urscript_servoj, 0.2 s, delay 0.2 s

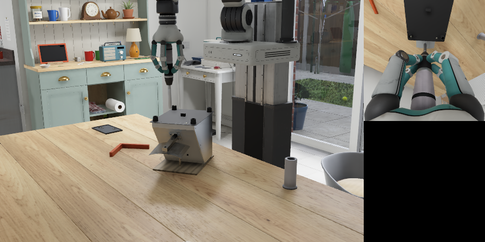R joints -24 25 101 0 52 -50, 555 223 382, 2 0 -100, 27 96 1, 25, tips 0 -20 145, 20 -6 146, 12 17 146, -12 17 146, -19 -6 146. Torso joints 835. Base. Camera 1339 1481 571, -54 -81 -24, -83 56 -2
servoj([-0.4223, 0.4444, 1.7613, -0.0007, 0.9149, -0.8763])
rq_move(214)
set_thumb([0.000, -0.020, 0.145])
set_index([0.020, -0.006, 0.146])
set_middle([0.012, 0.017, 0.146])
set_ring([-0.012, 0.017, 0.146])
set_little([-0.019, -0.006, 0.146])
set_torso([0.835])
set_base([0.000, 0.000, 0.0000])

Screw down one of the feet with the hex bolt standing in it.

servoj([-0.3144, 0.5052, 1.7030, -0.0096, 0.9145, -0.9345])
rq_move(238)
set_thumb([0.000, -0.004, 0.136])
set_index([-0.005, 0.005, 0.128])
set_middle([-0.005, -0.007, 0.127])
set_ring([0.002, -0.002, 0.133])
set_little([0.010, 0.005, 0.124])
set_base([0.000, 0.000, -0.0001])
